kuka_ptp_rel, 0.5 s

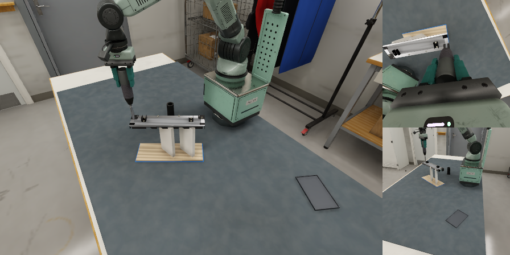R joints -20 33 -30 84 17 68 110, 527 -29 1116, 0 0 -100, 84 -54 0, 37. Camera 703 676 1482, -42 -64 -65, -84 55 0

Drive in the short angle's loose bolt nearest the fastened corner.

PTP_REL {A1 -7.13, A2 -9.77, A3 -1.47, A4 10.75, A5 -4.01, A6 -1.90, A7 5.07}
GRIP(27.2)
